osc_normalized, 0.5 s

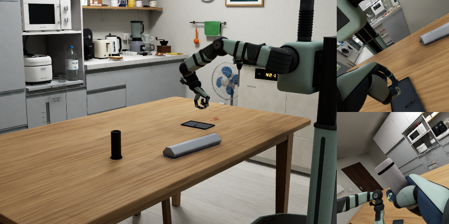R 460 -87 1087, 1 100 -1, 100 -1 0, 0, tips 13 39 101, 18 43 103, 4 36 101, -10 39 99. L 479 201 852, -3 28 -96, 96 29 5, 0, tips 15 -33 90, 17 -44 91, 6 -38 53, -9 -36 47. Base. Camera -728 1935 1326, 62 -75 -23, -77 -63 1

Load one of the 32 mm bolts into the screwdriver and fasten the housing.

[-0.006, 0.005, 0.003, 0.000, 0.000, 0.000, 1.00, 0.000, 0.000, 0.000, 0.000, 0.000, 0.000, 0.000, 0.000, 0.000, 0.000, 0.000, 0.000, -0.002, 0.004, 0.002, 0.000, 0.000, 0.000, 1.00, 0.000, 0.000, 0.000, 0.000, 0.000, 0.000, 0.000, 0.000, 0.000, 0.000, 0.000, 0.000, -0.325, 0.342, 0.003]
